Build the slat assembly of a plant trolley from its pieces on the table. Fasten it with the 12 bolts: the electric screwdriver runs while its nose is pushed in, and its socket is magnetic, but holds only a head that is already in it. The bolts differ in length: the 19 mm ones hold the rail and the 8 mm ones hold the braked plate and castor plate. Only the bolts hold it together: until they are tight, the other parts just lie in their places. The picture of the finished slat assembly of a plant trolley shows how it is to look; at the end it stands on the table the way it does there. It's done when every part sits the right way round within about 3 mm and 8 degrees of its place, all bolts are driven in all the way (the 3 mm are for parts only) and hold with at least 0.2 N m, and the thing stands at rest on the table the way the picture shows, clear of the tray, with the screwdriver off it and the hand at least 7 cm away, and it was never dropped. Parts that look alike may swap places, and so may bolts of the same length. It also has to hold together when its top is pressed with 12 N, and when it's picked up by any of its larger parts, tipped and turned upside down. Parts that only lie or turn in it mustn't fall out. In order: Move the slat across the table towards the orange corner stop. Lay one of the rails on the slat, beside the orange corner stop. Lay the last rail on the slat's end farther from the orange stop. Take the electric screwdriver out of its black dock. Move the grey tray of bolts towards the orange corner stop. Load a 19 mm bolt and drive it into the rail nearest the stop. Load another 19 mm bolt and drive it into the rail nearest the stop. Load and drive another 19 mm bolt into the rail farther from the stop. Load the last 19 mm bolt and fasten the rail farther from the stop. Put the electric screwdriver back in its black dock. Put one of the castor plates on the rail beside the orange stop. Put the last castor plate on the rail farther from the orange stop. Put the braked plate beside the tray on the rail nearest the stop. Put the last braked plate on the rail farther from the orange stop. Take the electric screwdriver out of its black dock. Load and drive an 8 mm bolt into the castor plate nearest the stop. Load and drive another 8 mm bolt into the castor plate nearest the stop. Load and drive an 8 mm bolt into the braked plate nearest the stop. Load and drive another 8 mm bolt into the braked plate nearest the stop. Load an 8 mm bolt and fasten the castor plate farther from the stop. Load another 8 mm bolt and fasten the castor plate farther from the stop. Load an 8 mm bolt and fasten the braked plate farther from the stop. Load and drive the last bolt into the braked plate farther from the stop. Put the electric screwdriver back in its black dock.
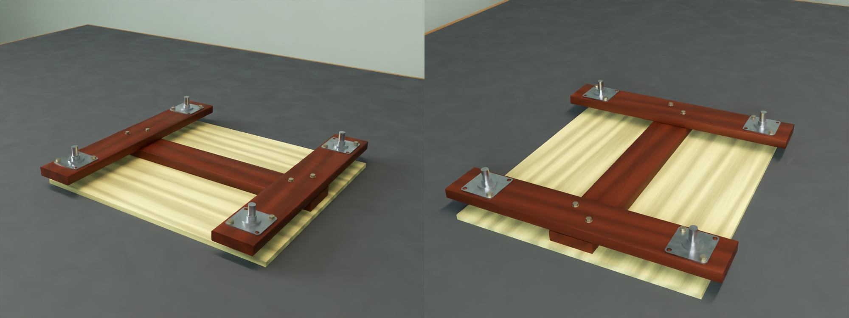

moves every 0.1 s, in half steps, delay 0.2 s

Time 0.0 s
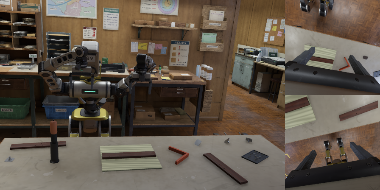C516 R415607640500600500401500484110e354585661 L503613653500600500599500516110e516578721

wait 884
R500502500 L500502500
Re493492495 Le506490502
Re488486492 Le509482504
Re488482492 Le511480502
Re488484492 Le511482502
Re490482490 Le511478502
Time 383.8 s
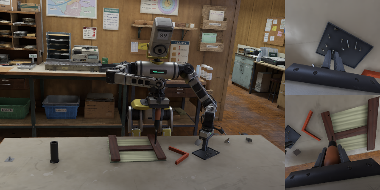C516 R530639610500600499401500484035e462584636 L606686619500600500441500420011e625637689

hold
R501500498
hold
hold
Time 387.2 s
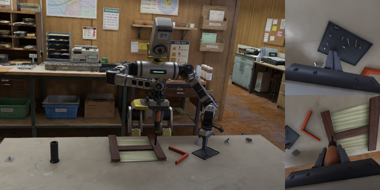C516 R530642610500600499401500484035e462586636 L605684621500600499438499422002e626636690

L443472573489540498500
L438476574489544498500
R500514500 L433478570488546499500
L427480561488548499500
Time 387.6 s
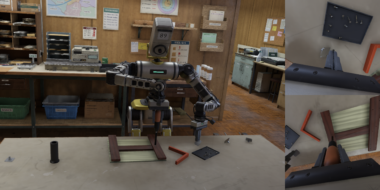C516 R530642610500600500401500484035e462586636 L595677634501600492421495439002e633636698

L417482550487552498500
L408488539485556497500
L402492530485558497500
L399496523485558497500
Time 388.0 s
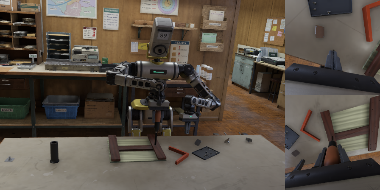C516 R530642610500600499401500484035e462586636 L580673648497598482405492471002e634637703

L397496517484558499500
R501512498 L396498507484556499500
L397502495487552498500
L399506484489546498500
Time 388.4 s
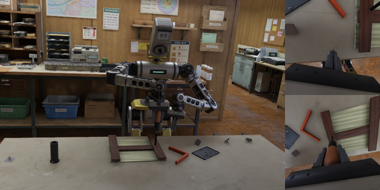C516 R530642610500600499401500484035e462586636 L558671653490596473401494515002e626641696

R498512499 L403508472491534499500
L407512463493524500500
R500512500 L408516454494514501500
R500514500 L413518450497506501500
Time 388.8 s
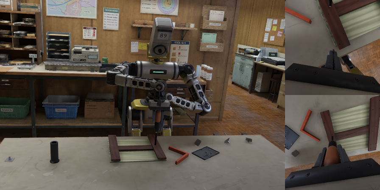C516 R530642610500600500401500484035e463586636 L536672651482594470412499547002e612642686

L422520454499504502500
L437524462e448482469
R498514499 L456528472499502502500e469480474
L476530481
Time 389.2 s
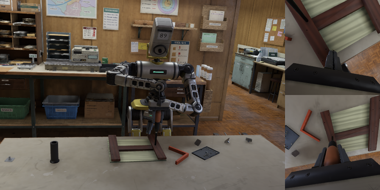C516 R530643610500600500401500484035e463586636 L518676641480593469416500554002e596642678

L493532493
R500514500 L500528500
L503520499
L501512498
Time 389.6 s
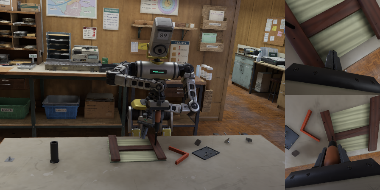C516 R530643610500600500401500484035e462586636 L511682637479593469416500555002e591640675

R498514499 L499508497
hold
hold
R498514499
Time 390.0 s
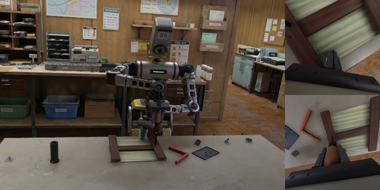C516 R530643610500600499401500484035e462586636 L511685637479593468416500554002e591640676

hold
hold
hold
R498514499
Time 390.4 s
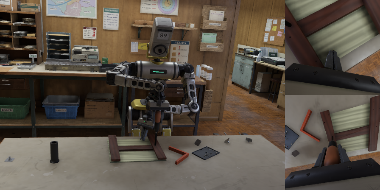C516 R530643610500600499401500484035e462586636 L511685637479593468416500554002e591640676

hold
R498514499
hold
hold
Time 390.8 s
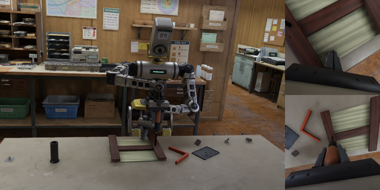C516 R530643610500600499401500484035e462586636 L511685637479593468416500554002e591640676

R498514499
hold
hold
hold
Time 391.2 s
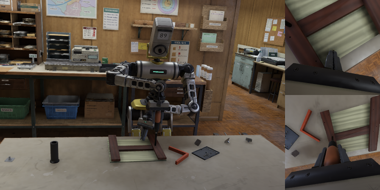C516 R530643610500600499401500484035e462587636 L511685637479593468416500554002e591640676

R498514499
hold
hold
hold
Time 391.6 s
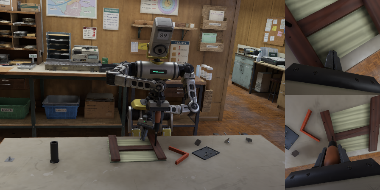C516 R530643610500600499401500484035e462587636 L511685637479593468416500554002e591640676

hold
hold
hold
hold
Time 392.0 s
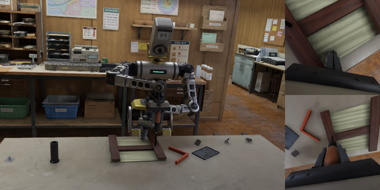C516 R530643610500600499401500484035e462587636 L511685637479593468416500554002e591640676

R498514499
hold
hold
hold
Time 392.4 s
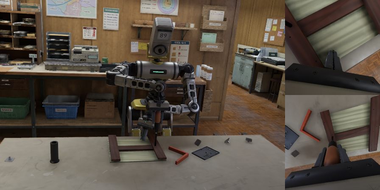C516 R530644610500600499401500484035e462587636 L511685637479593468416500554002e591640676

hold
hold
hold
hold
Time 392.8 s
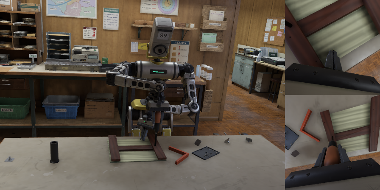C516 R530644610500600499401500484035e462587636 L511685637479593468416500554002e591640676

hold
hold
hold
hold
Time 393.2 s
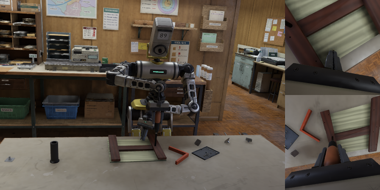C516 R530644610500600499401500483035e462587636 L511685637479593468416500554002e591640676

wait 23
R500508500
R500504500
R500494500
R502484501
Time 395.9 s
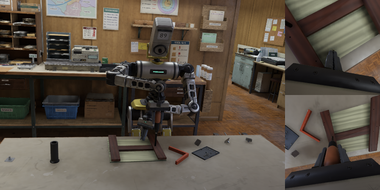C516 R530643610500600499401500484035e462587636 L511685637479593468416500554002e591640676

R501470503501500496500 L501502498
R500454510501500491500 L503496499
R504456527504500481500 L503484502
R511462541505500467500 L504470508499504502500
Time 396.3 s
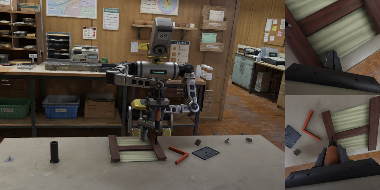C516 R530639611502600499401502484035e462585636 L511685637479593469416500555002e591640676

R517468553505500453500 L514458522498510503500
R522472561507500447500 L525454539495514507500
R521474558508500450500 L534458557493520510500
R518478548506500456500 L541464567492526512500
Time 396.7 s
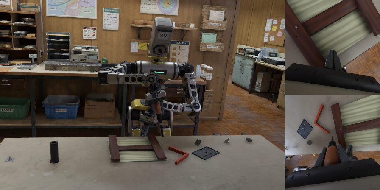C516 R533631620529596502406529484035e450587639 L513677640476592468419499558002e594639675

R512484535505500467500 L548464572492532516500
R507490522504500481500e474508516 L554464566490538518500
R505494511501500491500 L563464553488544521500
L571466538486548524500
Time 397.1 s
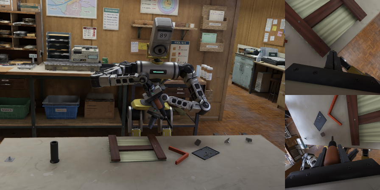C516 R536627629555583506418555486035e438594645 L523669654460586469433496574002e611639681

L575470517486552524500
L577476494486552524500
L574484470487542523500
L569492448489532519500
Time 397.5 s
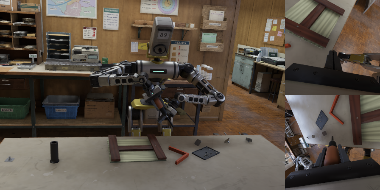C516 R536627630557582506419557486035e437594646 L538662661437575479464496593002e638626694

L561502428492522512500
L552510417495512507500
L540516423498506503500
L531516434499504502500
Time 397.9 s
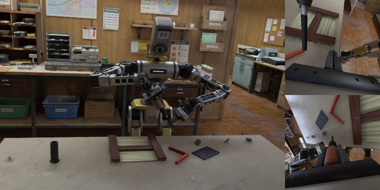C516 R536627630557582506419557486035e437593646 L552661648426566489485499599002e649613700

L522512454
L515506471497502501500
L506504487
L502502497500500500500
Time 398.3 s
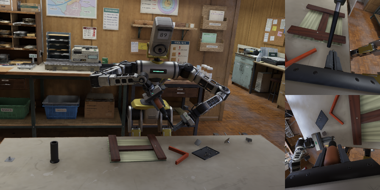C516 R536627630557582506419557486035e437593646 L559664636424565490487500599002e646615696

L500500500
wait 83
R499500502
R497506505
R497514508501500498500
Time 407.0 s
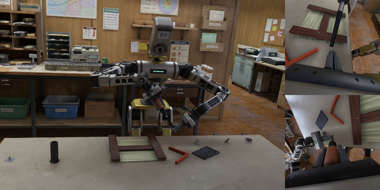C516 R536627630557582506419557486035e437593646 L559664635424565490487500599002e646615695

R500518510
R503518509
R505514506
R508510503 L500498500
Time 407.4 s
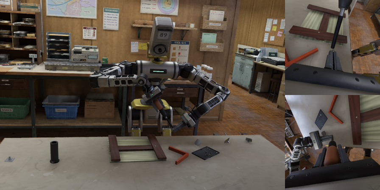C516 R536630631557582507419558487035e436595647 L559664635424565490487500599002e646615695

R509512504
R509514504
R508514503
R506512502
